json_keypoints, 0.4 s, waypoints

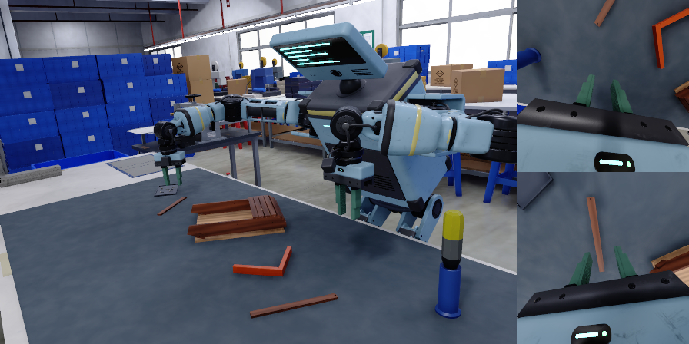R 568 -531 99, -1 1 -100, -66 75 2, 41. L 488 290 172, 0 0 -100, 0 -100 0, 30. Base. Camera 1133 848 513, -56 -79 -27, -80 59 -8
{"right": {"points": [570.2, -532.9, 218.8, 588.6, -554.4, 98.2, 548.3, -508.2, 99.4]}, "left": {"points": [488.5, 290.0, 292.0, 488.5, 264.8, 172.0, 488.4, 315.1, 172.0]}, "base": [0.0, 0.0, 0.000]}

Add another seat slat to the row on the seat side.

{"right": {"points": [572.9, -543.5, 197.1, 589.8, -568.0, 76.9, 554.6, -517.9, 77.4]}, "left": {"points": [487.9, 289.8, 291.7, 488.4, 264.5, 171.7, 488.5, 314.7, 171.7]}, "base": [0.1, 0.3, 0.000]}
